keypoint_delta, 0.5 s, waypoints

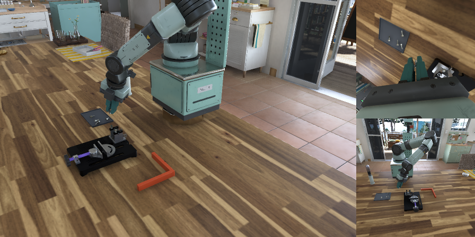R -257 503 1012, -27 93 26, 88 35 -32, 11. Camera 613, 0 47 88, 100 -1 0

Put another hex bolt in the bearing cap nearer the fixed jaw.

R540476472514515441486501431
